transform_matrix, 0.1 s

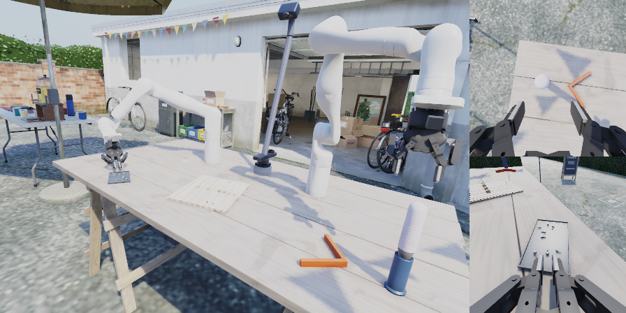R 553 -536 42, 30 80 -52, 94 -35 0, 13. L 460 672 297, 34 5 -94, 14 -99 0, 71. Camera 1170 656 466, -78 -57 -27, -60 80 6
right matrix: 0.176 0.938 0.300 0.553 0.484 -0.348 0.803 -0.536 0.857 0.004 -0.515 0.042; gripper: 0.013
left matrix: 0.932 0.137 0.336 0.460 0.128 -0.991 0.048 0.672 0.339 -0.002 -0.941 0.297; gripper: 0.071

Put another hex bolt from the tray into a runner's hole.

right matrix: 0.185 0.931 0.314 0.558 0.481 -0.364 0.797 -0.521 0.857 0.004 -0.516 0.035
